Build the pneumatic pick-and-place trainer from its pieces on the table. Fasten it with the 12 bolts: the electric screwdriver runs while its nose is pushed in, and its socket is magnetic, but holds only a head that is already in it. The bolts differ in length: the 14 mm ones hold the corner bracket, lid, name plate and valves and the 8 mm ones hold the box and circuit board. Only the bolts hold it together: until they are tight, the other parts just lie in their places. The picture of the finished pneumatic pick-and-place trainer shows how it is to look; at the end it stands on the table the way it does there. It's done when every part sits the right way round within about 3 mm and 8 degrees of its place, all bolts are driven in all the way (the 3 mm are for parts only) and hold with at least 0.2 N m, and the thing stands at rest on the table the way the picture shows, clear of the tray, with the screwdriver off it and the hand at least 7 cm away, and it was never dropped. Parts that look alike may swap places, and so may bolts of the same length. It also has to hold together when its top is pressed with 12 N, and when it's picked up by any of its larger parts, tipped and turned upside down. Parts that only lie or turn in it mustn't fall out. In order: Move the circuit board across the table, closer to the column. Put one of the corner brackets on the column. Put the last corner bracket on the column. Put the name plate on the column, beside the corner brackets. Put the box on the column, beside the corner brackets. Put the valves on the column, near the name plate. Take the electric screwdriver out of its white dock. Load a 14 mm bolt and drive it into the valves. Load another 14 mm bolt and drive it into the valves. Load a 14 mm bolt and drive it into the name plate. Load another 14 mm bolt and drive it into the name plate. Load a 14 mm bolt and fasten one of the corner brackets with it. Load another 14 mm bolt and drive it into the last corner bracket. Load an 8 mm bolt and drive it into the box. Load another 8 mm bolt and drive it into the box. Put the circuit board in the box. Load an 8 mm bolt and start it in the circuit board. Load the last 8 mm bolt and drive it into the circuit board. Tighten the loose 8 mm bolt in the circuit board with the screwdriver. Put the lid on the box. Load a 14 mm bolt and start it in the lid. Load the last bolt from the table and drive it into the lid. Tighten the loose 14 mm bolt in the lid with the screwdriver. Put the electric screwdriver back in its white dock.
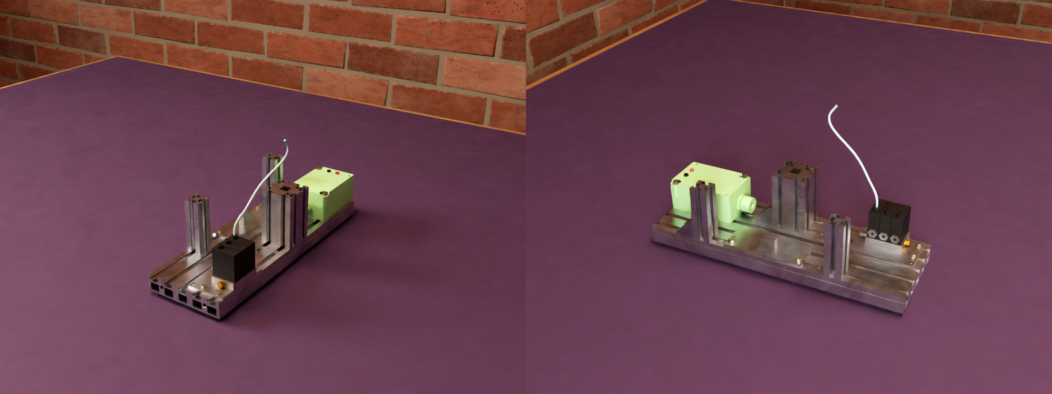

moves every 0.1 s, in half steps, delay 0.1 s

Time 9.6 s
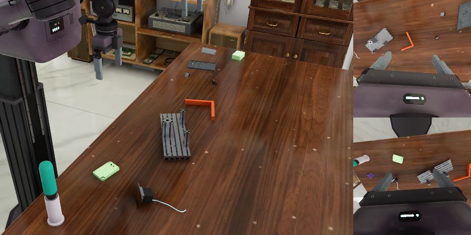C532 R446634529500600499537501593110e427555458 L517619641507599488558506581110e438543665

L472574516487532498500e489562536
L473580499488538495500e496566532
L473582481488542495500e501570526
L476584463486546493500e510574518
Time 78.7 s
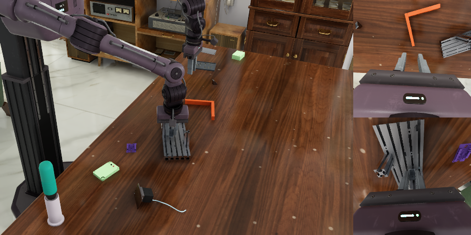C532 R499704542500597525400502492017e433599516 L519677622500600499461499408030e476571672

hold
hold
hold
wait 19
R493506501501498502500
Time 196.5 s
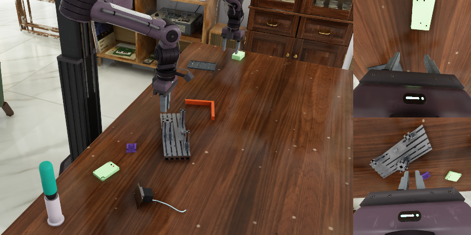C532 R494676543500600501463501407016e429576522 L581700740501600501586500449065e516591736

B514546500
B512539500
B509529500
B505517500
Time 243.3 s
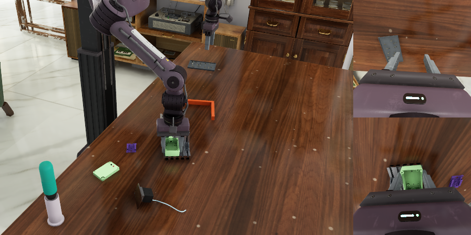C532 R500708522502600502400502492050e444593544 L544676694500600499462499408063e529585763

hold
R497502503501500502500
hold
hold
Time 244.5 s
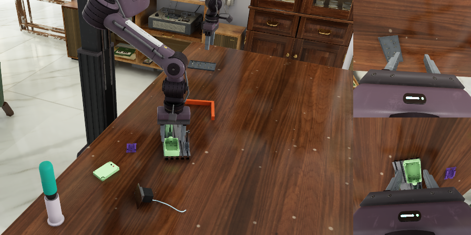C532 R500695522503600502400503499059e438587542 L544676694500600499462499408063e529585763

R508468519503562495500
R507474520506564495500
R507478520508566493500
R506478519508566493500e486494499
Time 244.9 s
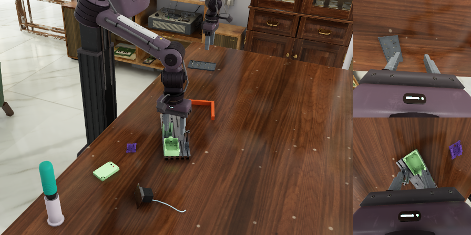C532 R502688526508600502410506543050e432586541 L544676694500600499462499408063e529585763

R507478518508566493500
R508478519509566495500
R506480519510560497500
R506480516509552495500
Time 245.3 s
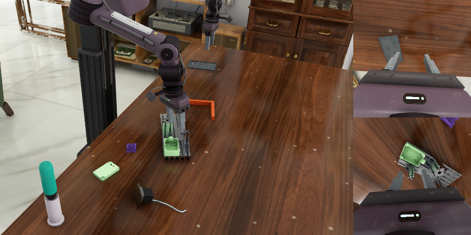C532 R503684530514599503444506582050e427585541 L544676694500600499462499408063e529585763

R503484513507540496500
R501488507506526498500
R500492506503516500500
hold
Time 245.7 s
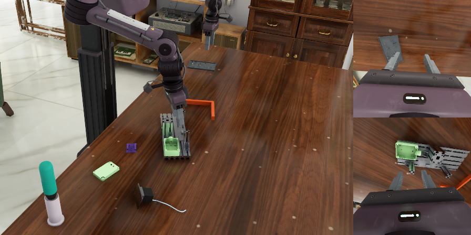C532 R505681532518598503472502596050e424585541 L544676694500600499462499408063e529585763

R500498503
hold
hold
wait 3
B500499500
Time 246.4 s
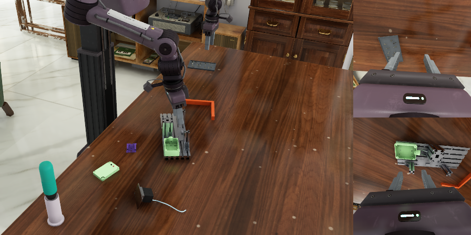C532 R505680532517598503475502597050e424585541 L544676694500600499462499408063e529585763

B500493500
B500484500
B500473500
R495502494502500499500 B500464500
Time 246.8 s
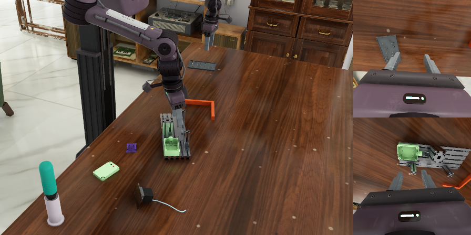C532 R503680529517598502475502597050e423585538 L543676691500600498462498408063e528585760

B500456500
B500450500
B500446500
B500443500
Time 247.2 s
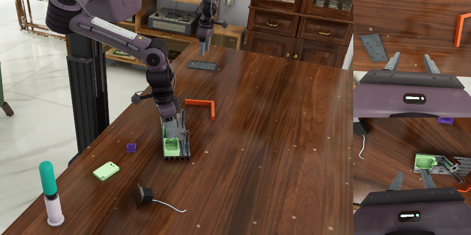C532 R496680509518598503475502597050e416585520 L535676671500600498462499408063e522585742

B500443500
B500444500
R500498503 B500447500
B500452500
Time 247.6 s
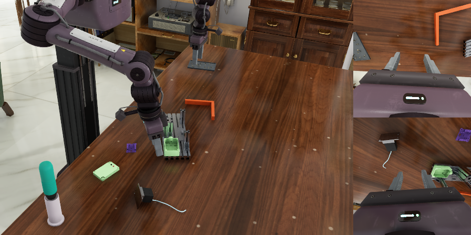C532 R486680485518598503475501597050e407585497 L526676647500600499462499408063e512585719

B500459500
B500467500
B499476500
B499486500
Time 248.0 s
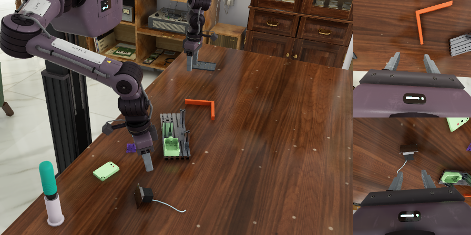C532 R480681469518598503475501597050e400585479 L520676631500600499462499408063e505585701

hold
hold
hold
hold
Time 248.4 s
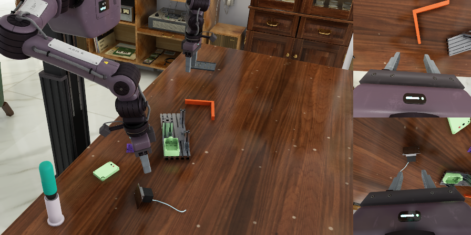C532 R479680468518598503475502597050e399585476 L519676630500600498462498408063e504585698

hold
hold
hold
hold
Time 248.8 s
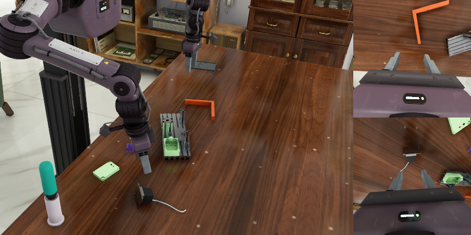C532 R479680468518598503475501597050e399585476 L519676629500600499462499408063e504585698

hold
hold
hold
hold
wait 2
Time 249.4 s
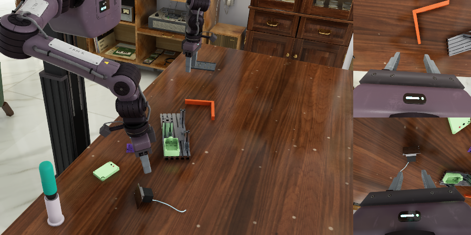C532 R479680468518598503475502597050e399585476 L519676629500600499462499408063e504585698

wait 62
R498500501
R498510501
R498526501
R500552503
R501572502
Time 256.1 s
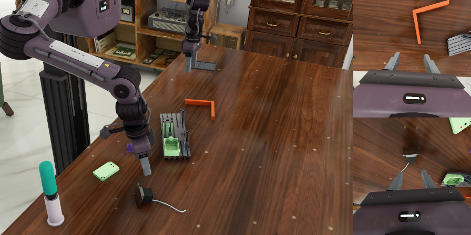C532 R479683468518598503475502597050e400586476 L519676630500600499462499408063e504585698

R500578500
R501572502500500497500
R503560503
R501550504
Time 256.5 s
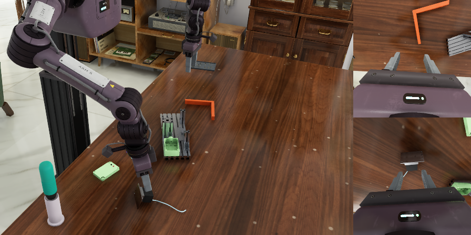C532 R480700467518598504475501597050e405592477 L519676629500600499462499408063e504585698

R501538504
R503526503
R503516503
R501510504
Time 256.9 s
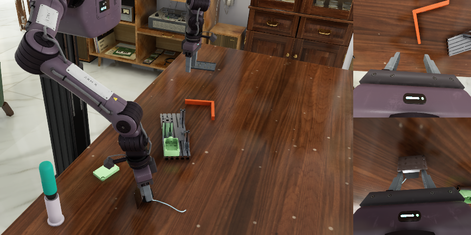C532 R481709468519598504475501597050e409596478 L519676629500600499462499408063e504585698

R500504503
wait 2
R500498503500500500460
R498498501500500500460
R498498501500500500460
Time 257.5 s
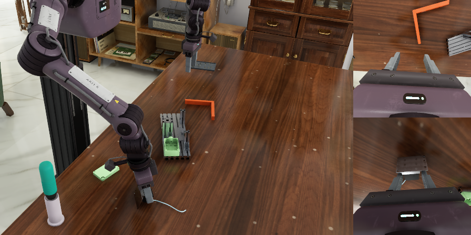C532 R481711468519598504475501597050e410597478 L519676630500600499462499408063e504585698

hold
hold
R498498504500500500460
R498498504
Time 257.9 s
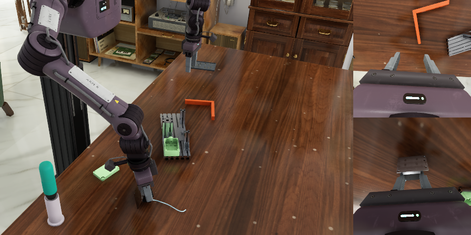C532 R481711468519598504475501597035e410597478 L519676629500600499462499408063e504585698

hold
R498498501
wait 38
R498492501 L499498498497496500477
R500478500 L499494493496490501500
R502460506499498498500 L498488483490478503500
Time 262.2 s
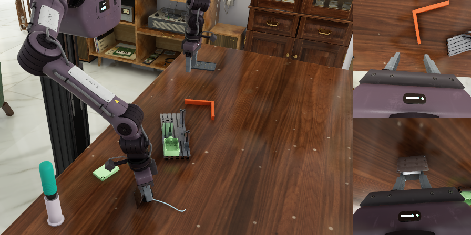C532 R481711468518598504475501597035e410597478 L519676629500600498463498407063e504585698

R506444516500494494500e484472493 L500480466481460506500
R513436536504488486500 L499474456477448510500
R523440567506480474500 L501470452473442515500
R531448589506474464500 L501470449472440519500
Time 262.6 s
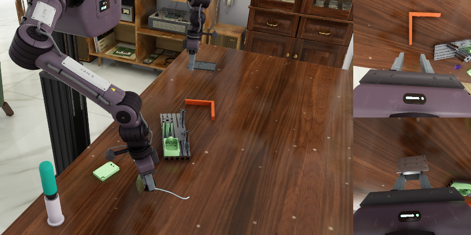C532 R483700472524597506470502595035e404592477 L519672622497599485490485402040e502584700

R538452597505472459500 L501468452473440521500
R539454598503472458500 L502466451473440523500
R538456597502474456500 L503466448474440528500
R538456597501474455500 L503466448475444532500
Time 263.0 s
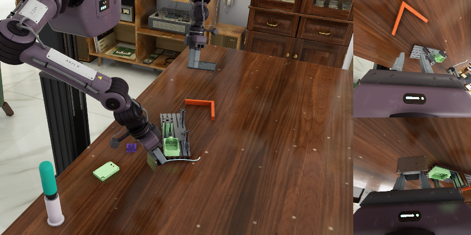C532 R491689492548586516453510587035e394589477 L520665610494593463538468413040e499586704

R539454598499476453500 L504466449475446535500
R541454600497478453500 L504466449476446539500
R538456599495478451500e518518500 L502466451475448542500
R536456601494480453500 L501468452477452544500e500508500
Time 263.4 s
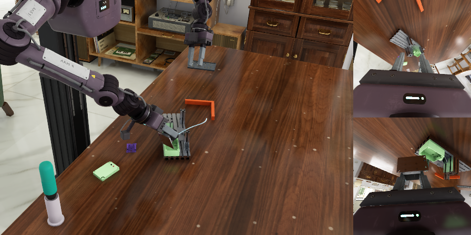C532 R501680513571566526444530577035e391591477 L521657598490582443578471445040e498588705

R536454601492484451500 L501466452478454548500
R533456600492486451500 L501464449479458549500
R531452597491486450500 L500470450479462549500
R530450596490490451500 L498476449482468544500
